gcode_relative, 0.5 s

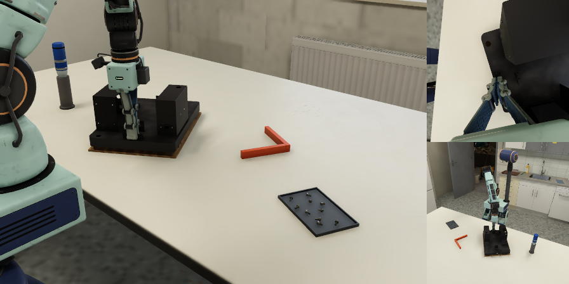R 414 191 62, 1 0 -100, 84 54 1, 0. Base. Camera -203 -670 514, 66 62 -42, 69 -73 0

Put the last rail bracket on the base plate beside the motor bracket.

G91 G1 X0.1 Y-0.1 Z-0.3 A0.0 B0.0 C0.0 S10.4
